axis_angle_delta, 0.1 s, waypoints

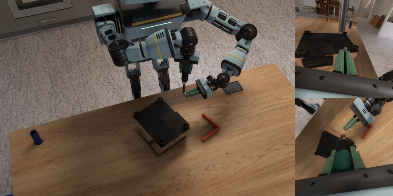R 443 46 1168, 0 1 -100, 51 86 1, 33. L 431 75 954, 0 -98 -20, -100 2 -8, 3. Base. Camera 1402 -428 2300, -59 17 -79, 31 95 -2

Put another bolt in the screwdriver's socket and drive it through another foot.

right position: 0.0 0.0 0.1; rotation: -0.68 0.73 0.04 0.4; gripper: 0.0
left position: 0.4 -1.6 0.6; rotation: -0.66 0.74 0.12 5.8; gripper: 0.0
base: -0.1 0.0 0.0
